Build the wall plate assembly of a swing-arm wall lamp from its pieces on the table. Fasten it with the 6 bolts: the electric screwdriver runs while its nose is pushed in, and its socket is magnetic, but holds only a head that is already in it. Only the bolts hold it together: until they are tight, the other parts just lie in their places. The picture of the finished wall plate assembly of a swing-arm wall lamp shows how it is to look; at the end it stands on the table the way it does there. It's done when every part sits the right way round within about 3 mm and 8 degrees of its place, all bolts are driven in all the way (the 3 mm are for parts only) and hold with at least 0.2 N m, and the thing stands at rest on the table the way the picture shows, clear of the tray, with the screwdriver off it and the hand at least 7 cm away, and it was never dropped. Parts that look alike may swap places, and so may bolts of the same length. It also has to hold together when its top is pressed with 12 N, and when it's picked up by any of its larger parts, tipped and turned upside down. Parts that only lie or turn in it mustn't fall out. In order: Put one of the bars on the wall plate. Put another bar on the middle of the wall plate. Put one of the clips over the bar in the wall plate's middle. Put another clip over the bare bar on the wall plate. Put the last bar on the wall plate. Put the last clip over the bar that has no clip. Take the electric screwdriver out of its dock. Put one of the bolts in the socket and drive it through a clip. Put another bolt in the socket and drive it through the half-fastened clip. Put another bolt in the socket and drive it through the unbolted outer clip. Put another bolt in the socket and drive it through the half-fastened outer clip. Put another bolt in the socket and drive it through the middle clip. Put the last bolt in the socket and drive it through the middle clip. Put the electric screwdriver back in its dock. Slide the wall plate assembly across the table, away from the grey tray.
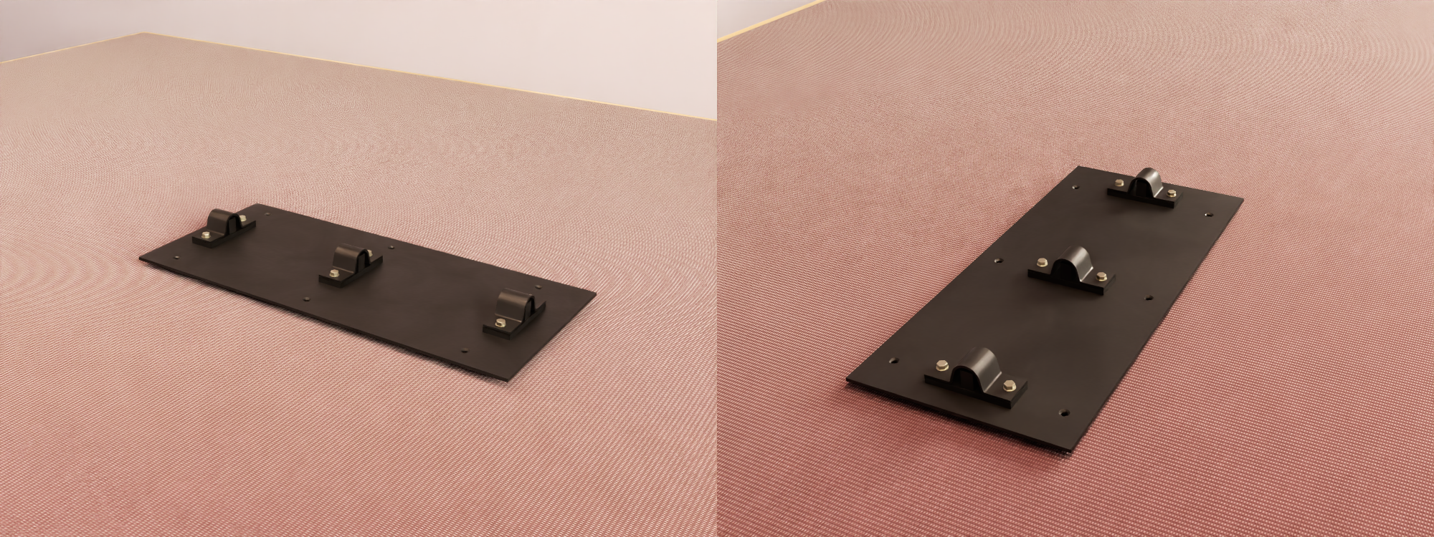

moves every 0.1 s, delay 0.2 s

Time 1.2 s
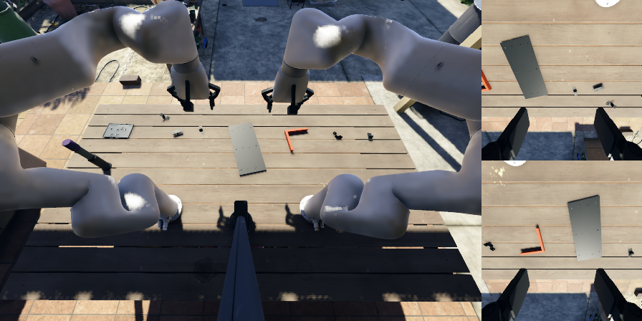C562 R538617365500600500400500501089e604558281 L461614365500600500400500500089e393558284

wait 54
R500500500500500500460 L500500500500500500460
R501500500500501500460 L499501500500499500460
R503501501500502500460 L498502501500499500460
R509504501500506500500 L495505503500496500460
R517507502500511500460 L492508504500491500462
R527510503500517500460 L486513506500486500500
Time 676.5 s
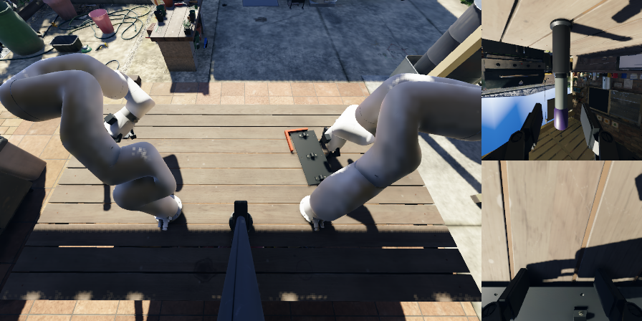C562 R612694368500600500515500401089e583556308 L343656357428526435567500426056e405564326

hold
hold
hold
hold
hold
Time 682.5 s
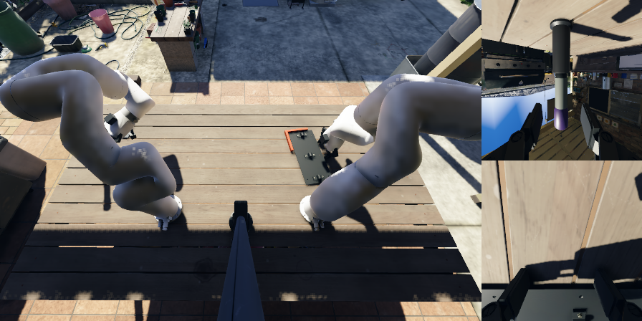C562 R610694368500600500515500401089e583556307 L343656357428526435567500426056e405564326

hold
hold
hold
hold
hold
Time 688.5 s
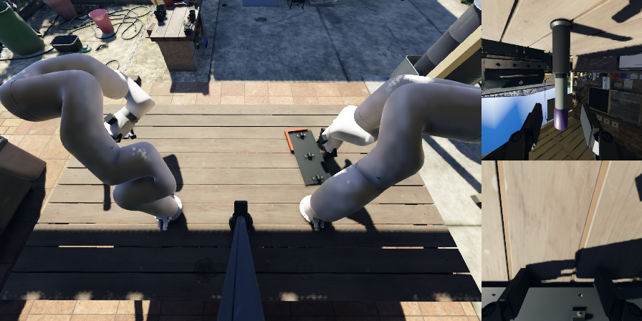C562 R608694367500600500515500401089e583555306 L343656357428526435567500426056e405564326

R495501499
hold
hold
hold
R496501499500500501500
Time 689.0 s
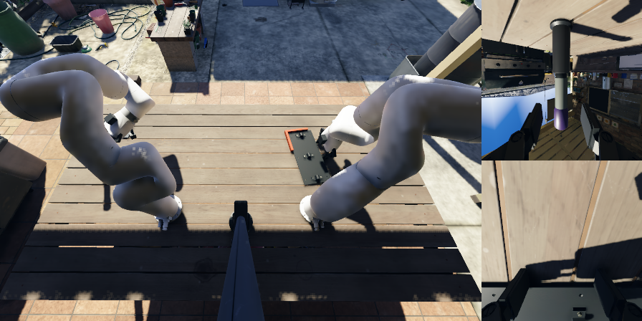C562 R608694367501600500514500401089e583555306 L343656357428526435567500426056e405564326

hold
hold
hold
hold
hold
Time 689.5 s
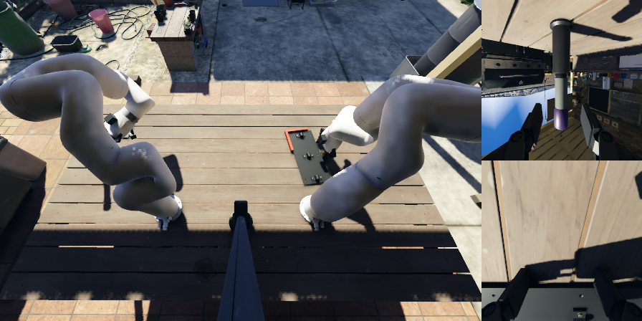C562 R608694367500600500514500401089e583555306 L343656357428526435567500426056e405564326

hold
hold
hold
hold
hold
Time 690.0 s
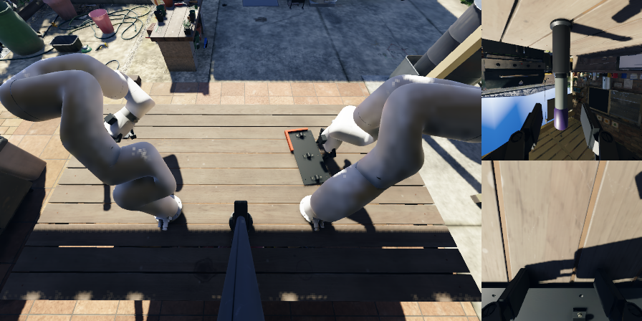C562 R608694367500600500514500401089e583555306 L343656357428526435567500426056e405564326

hold
hold
hold
hold
hold
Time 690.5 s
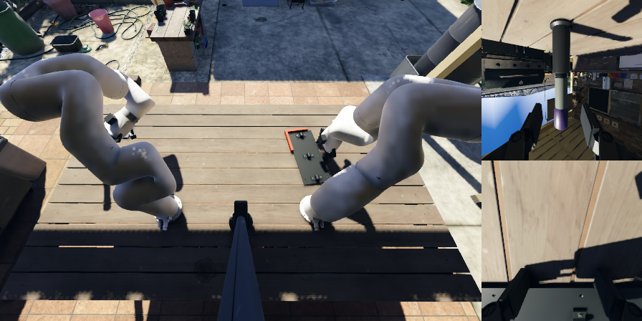C562 R608694367500600500514500401089e583555306 L343656357428526435567500426056e405564326

hold
hold
hold
hold
hold
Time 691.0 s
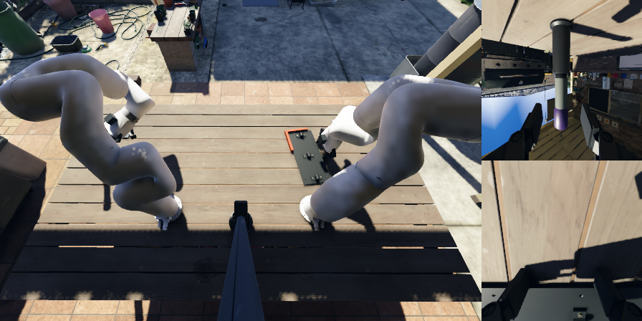C562 R608694367500600500514500401089e583555306 L343656357428526435567500426056e405564326

hold
hold
hold
hold
hold
